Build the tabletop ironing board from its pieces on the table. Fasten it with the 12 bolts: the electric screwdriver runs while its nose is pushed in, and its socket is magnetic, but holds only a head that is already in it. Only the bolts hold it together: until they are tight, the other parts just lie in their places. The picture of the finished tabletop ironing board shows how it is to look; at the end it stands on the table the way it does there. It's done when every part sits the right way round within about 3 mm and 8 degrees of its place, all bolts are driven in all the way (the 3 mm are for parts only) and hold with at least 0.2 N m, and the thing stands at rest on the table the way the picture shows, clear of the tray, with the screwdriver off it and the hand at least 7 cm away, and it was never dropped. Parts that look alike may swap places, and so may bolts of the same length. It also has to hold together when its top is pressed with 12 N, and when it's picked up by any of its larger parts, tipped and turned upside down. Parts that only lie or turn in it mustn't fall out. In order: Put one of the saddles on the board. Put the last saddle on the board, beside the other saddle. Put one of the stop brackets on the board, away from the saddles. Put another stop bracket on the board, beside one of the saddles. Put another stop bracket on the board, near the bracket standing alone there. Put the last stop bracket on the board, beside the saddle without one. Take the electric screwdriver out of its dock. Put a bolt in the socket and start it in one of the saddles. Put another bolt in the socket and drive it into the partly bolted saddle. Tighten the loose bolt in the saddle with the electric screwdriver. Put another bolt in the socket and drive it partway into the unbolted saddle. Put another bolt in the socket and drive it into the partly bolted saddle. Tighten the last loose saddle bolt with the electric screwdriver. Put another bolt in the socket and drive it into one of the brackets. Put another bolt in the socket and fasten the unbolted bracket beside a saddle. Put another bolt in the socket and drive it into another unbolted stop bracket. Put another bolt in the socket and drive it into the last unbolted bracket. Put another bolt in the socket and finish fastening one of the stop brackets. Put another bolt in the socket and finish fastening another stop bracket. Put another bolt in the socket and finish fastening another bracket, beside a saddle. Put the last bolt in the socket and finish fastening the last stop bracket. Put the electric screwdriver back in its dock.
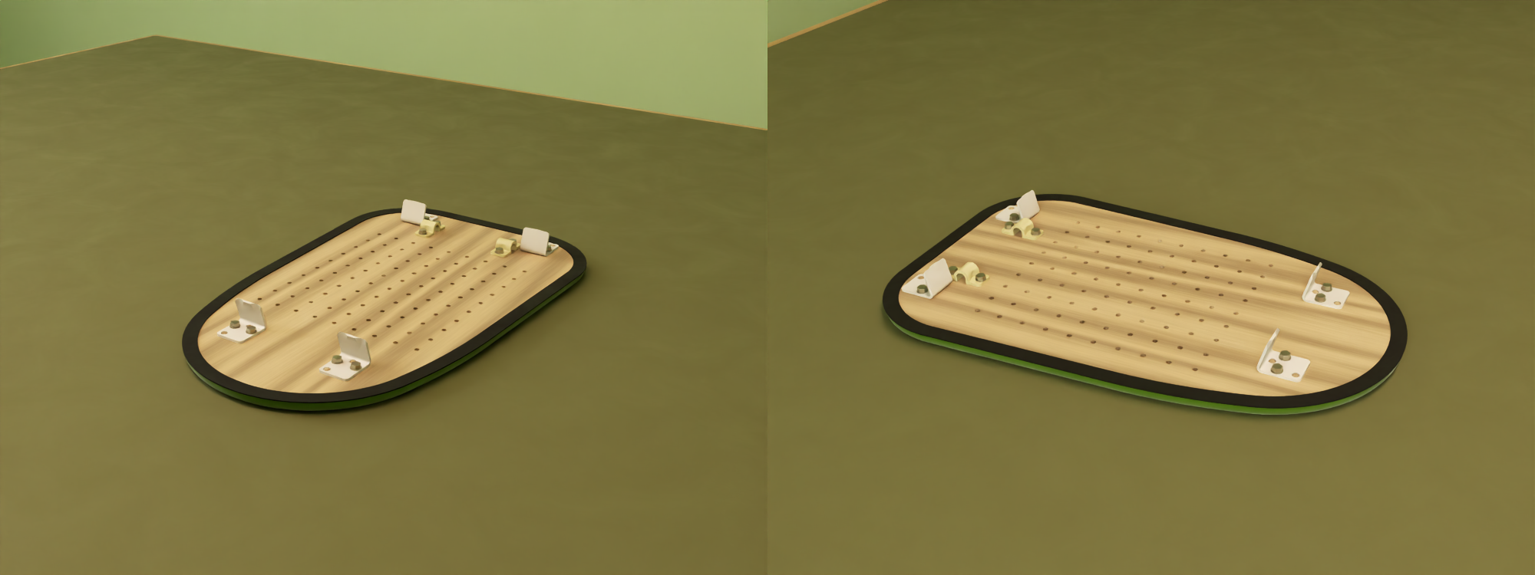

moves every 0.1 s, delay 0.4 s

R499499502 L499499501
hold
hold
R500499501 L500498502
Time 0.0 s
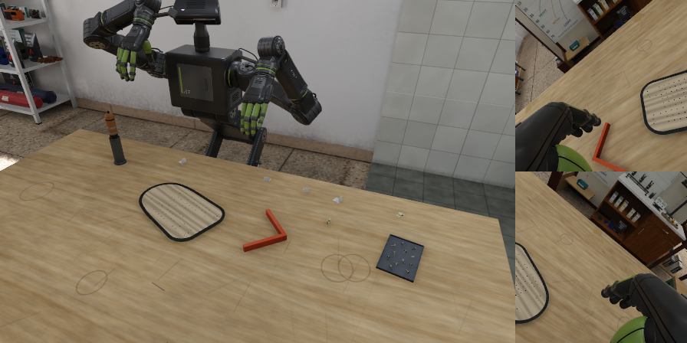C532 R408587537500600500459501409096t515488623i521606624m504606625r487607622l472604602e357569595 L497613493500600500541500591096t515512623i521394624m504394625r487393622l472396602e544623543

hold
hold
hold
hold
hold
hold
hold
hold
L499499501
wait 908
R499496502 L499495502
R499489502e500490500 L499489502e500491500
R499481502e500481499 L499481501e501482501
R499475501e500475499 L500474501e502475502
R499473501e500472499 L500471501e502472502
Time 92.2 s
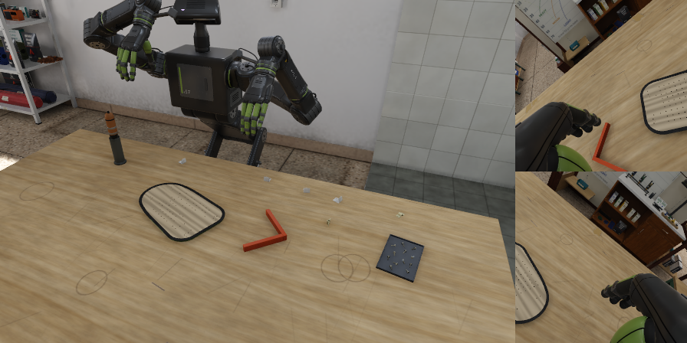C532 R409587537500600501459501409096t515488623i521606624m504606625r487607622l472604602e357569595 L497613493500600500541500591096t515512623i521394624m504394625r487393622l472396602e544623542

R500470502e501470499 L500469501e501470501
R500470502e500470498 L499470502e501472501
R500474502e499473497 L499474502e500475501
R499480501e498478496 L499480501e500481502
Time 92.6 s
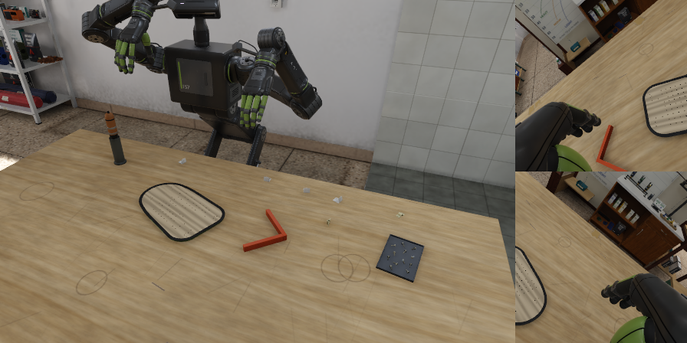C532 R408579537500600500459501409096t515488623i521606624m504606625r487607622l472604602e357559595 L497604493500600500541500591096t515512623i521394624m504394625r487393622l472396602e544613543

R499488501e497486496 L499488501
Le500497501
hold
hold
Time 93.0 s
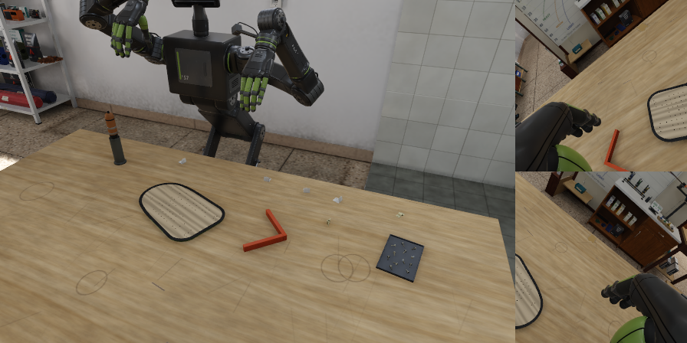C532 R409567537500600500459500409096t515488623i521606624m504606625r487607622l472604602e358549595 L497592493500600500541500591096t515512623i521394624m504394625r487393622l472396602e544602543

L500497502
hold
hold
hold
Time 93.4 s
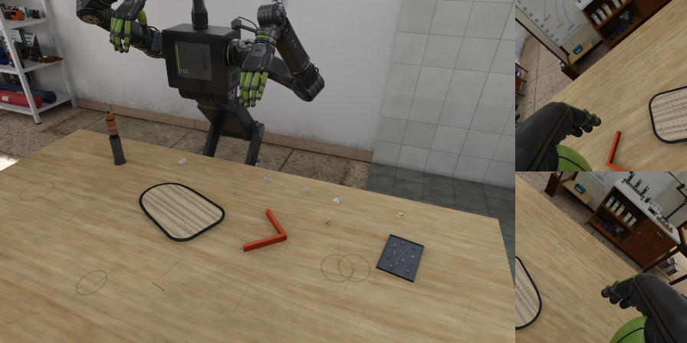C532 R408566537500600501459501409096t515488623i521606624m504606625r487607622l472604602e357547595 L497591493500600500541500591096t515512623i521394624m504394625r487393622l472396602e544601543

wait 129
B500503500
B500508500
B499514500
B499520500
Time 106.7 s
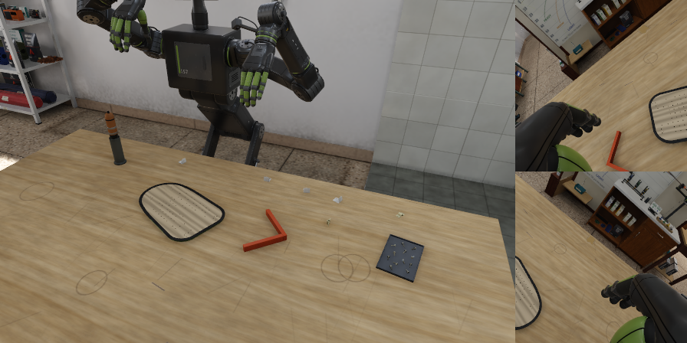C532 R408565537500600500459500409096t515488623i521606624m504606625r487607622l472604602e357547595 L497591493500600500541500591096t515512623i521394624m504394625r487393622l472396602e544601543

B499525500
B499530500
B499535501
B499539501
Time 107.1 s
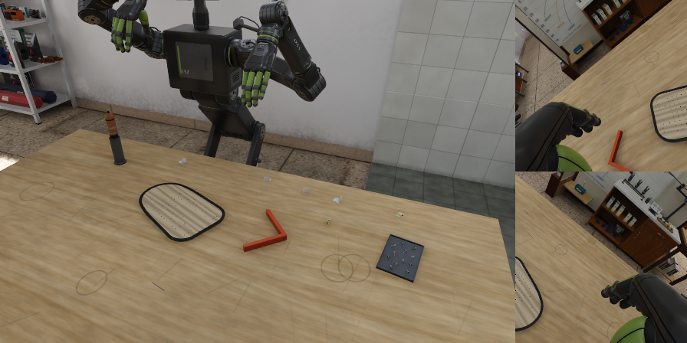C532 R412565536500600500459501409096t515488623i521606624m504606625r487607622l472604602e362547593 L500591491500600500541500591096t515512623i521394624m504394625r487393622l472396602e549601541

B499543500
B498548500
B498551500
R501499502 B498554500
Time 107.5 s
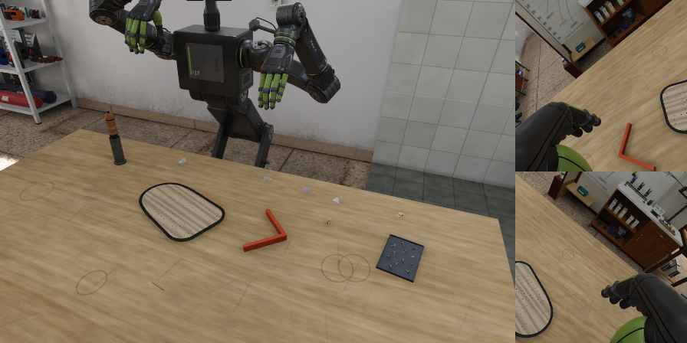C532 R425565530500600500459500409096t515488623i521606624m504606625r487607622l472604602e376547587 L513591486500600500540500591096t515512623i521394624m504394625r487393622l472396602e563601536

B498557501
B498559501
B498560500
B498562500
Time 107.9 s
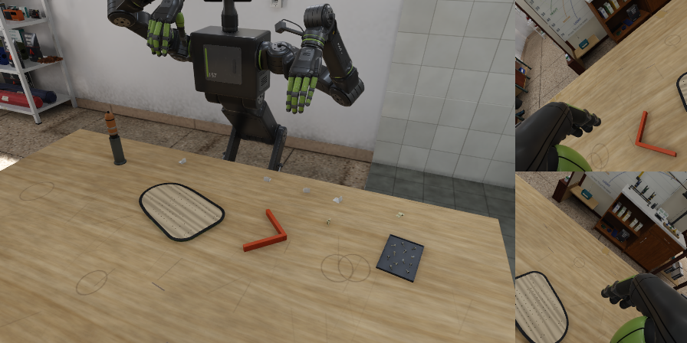C532 R445565523500600500459500409096t515488623i521606624m504606625r487607622l472604602e396547579 L533591478500600500540500591096t515512623i521394624m504394625r487393622l472396602e583601527

B498563501
B498563501
B498562500
B498562500
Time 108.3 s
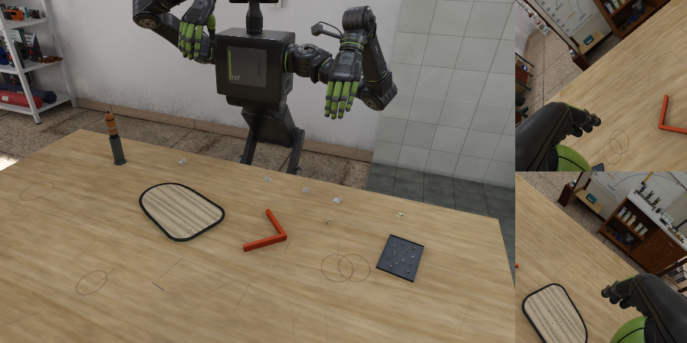C532 R469565513500600500460500409096t515488623i521606624m504606625r487607622l472604602e420547569 L557591469500600500540500592096t515512623i521394624m504394625r487393622l472396602e607601518

B498561500
B498559501
B498556501
B498553500
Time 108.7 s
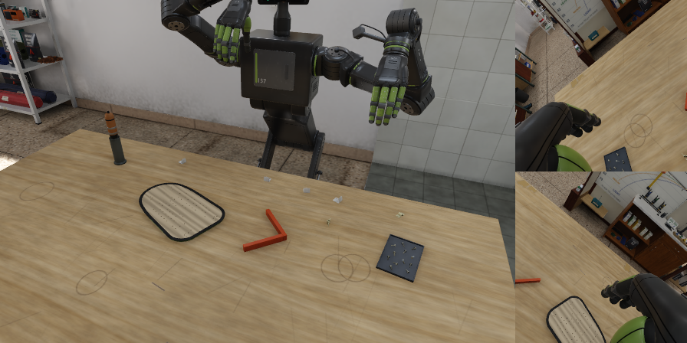C532 R494565503500600501460500408096t515488623i521606624m504606625r487607622l472604602e445547559 L583591459500600500540500592096t515512623i521394624m504394625r487393622l472396602e632601508

B499550500
B499547500
B499544501
B498539500
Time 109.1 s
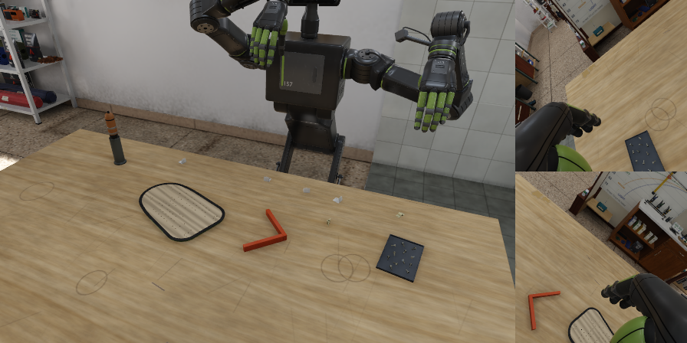C532 R518565493500600501460500408096t515488623i521606624m504606625r487607622l472604602e468547550 L606591449500600500540500592096t515512623i521394624m504394625r487393622l472396602e655601499

B499534500
B499529500
B499524500
B499519500
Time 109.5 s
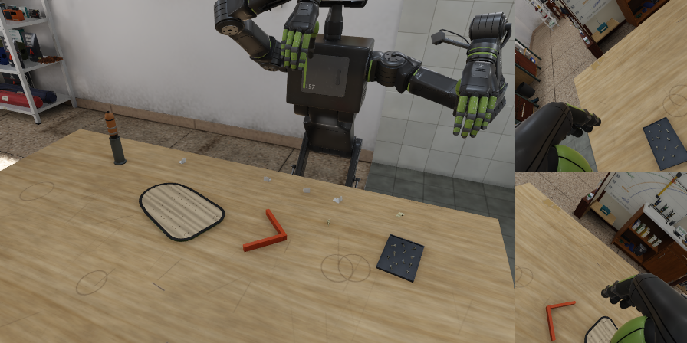C532 R536565486500600501460501408096t515488623i521606624m504606625r487607622l472604602e485547542 L625591442500600500540500592096t515512623i521394624m504394625r487393622l472396602e673601492

B500514500
B500508500
B500505500
B502510500
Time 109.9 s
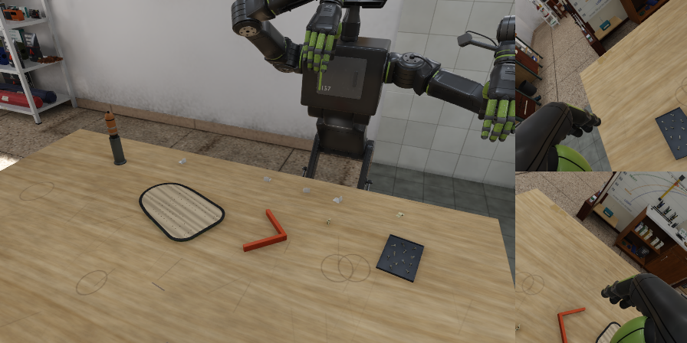C532 R547565481500600501460500408096t515488623i521606624m504606625r487607622l472604602e495547539 L636591438500600500540500592096t515512623i521394624m504394625r487393622l472396602e683601487

B505522500
B508535500
B510543500
B510545499
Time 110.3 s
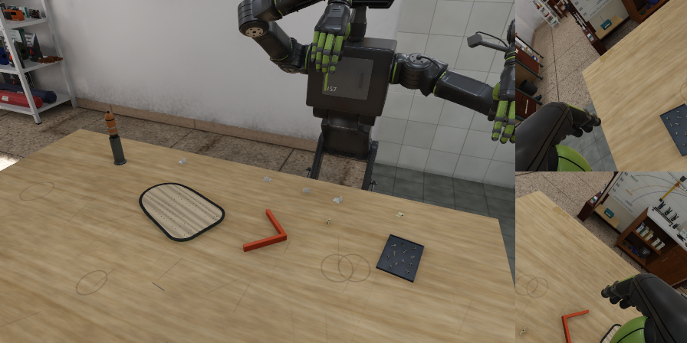C532 R550565480500600500460500408096t515488623i521606624m504606625r487607622l472604602e499547537 L639591436500600500540500592096t515512623i521394624m504394625r487393622l472396602e686601486

B509541499
B507531500
B504517500
hold
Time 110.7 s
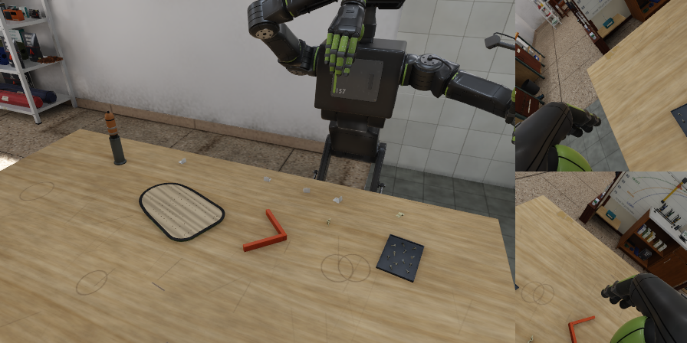C532 R563565470500600501460501408096t515488623i521606624m504606625r487607622l472604602e513547526 L652591427500600500540500592096t515512623i521394624m504394625r487393622l472396602e701601476

hold
hold
hold
hold
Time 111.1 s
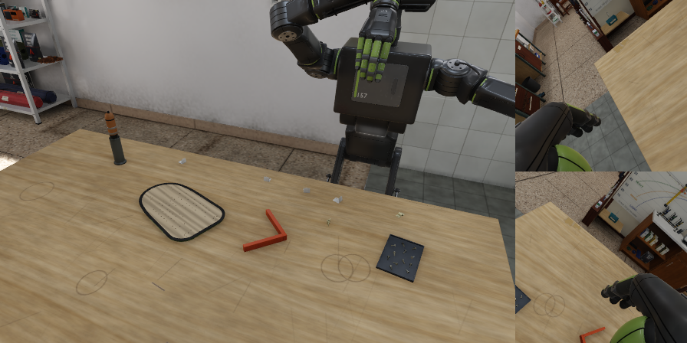C532 R573565463500600501460500408096t515488623i521606624m504606625r487607622l472604602e519547522 L661591419499600500540500592096t515512623i521394624m504394625r487393622l472396602e707601470

hold
hold
hold
hold
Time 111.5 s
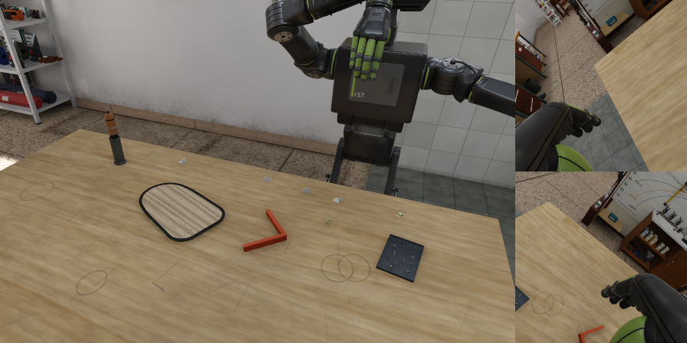C532 R571565464500600500460501408096t515488623i521606624m504606625r487607622l472604602e520547521 L660591420500600500540500592096t515512623i521394624m504394625r487393622l472396602e707601471

hold
hold
hold
hold
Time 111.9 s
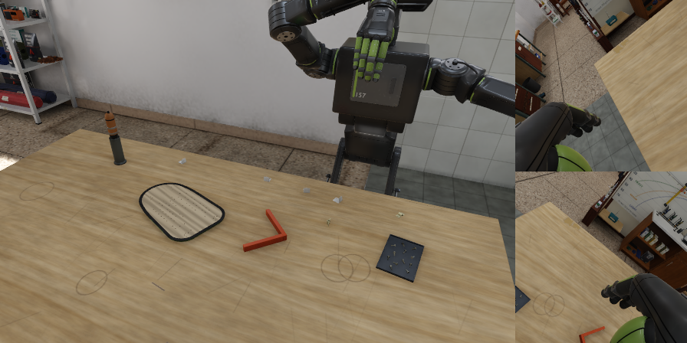C532 R572565464500600500460500408096t515488623i521606624m504606625r487607622l472604602e520547522 L660591420500600500540500592096t515512623i521394624m504394625r487393622l472396602e707601470

hold
hold
hold
hold
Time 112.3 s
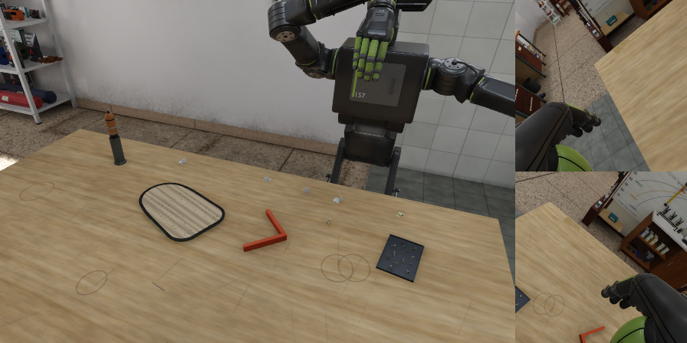C532 R572565464500600501460501408096t515488623i521606624m504606625r487607622l472604602e520547521 L661591420500600500540500592096t515512623i521394624m504394625r487393622l472396602e707601470

hold
hold
hold
hold
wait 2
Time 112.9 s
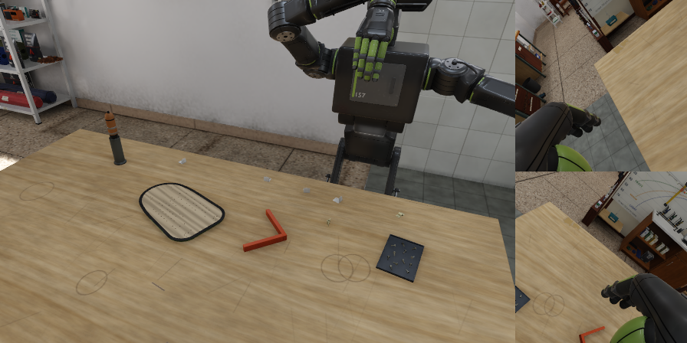C532 R572565464500600500460500408096t515488623i521606624m504606625r487607622l472604602e520547521 L660591420500600500540500592096t515512623i521394624m504394625r487393622l472396602e707601470

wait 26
Ri499500500m500495500r500499500
Ri497500500m500471496r500482501l500495503
Ri495500500m501447477r501452490l503467506
Rm502448460r502438461l507440489
Ri497500500m502470456r502457449l507443460
Rm501490472r501483462l502471455
Rm500499489r501498481l500496471
Rm500499497l500502489
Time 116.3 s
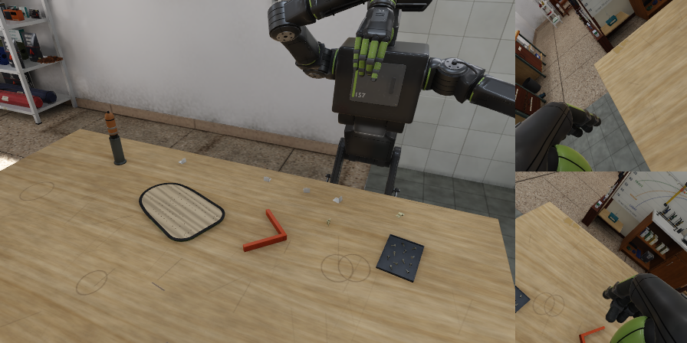C532 R572565464500600500460500408076t515488623i517604624m505554603r488556609l476568607e520547521 L660591420500600500540500592096t515512623i521394624m504394625r487393622l472396602e707601470

Rr500500496
Rl501500498
hold
hold
